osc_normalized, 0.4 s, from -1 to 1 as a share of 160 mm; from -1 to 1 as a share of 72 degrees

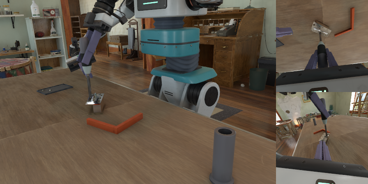R 438 -73 101, 18 94 -30, 91 -28 -30, 2. L 511 64 193, 51 0 -86, 0 100 0, 34. Base. Camera 829 835 323, -55 -78 -30, -81 59 -5

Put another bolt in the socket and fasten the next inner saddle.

[-0.061, 0.222, 0.012, 0.055, -0.224, 0.061, 1.00, 0.000, 0.000, -0.003, 0.000, 0.000, 0.000, 1.00, 0.000, 0.000, 0.000]
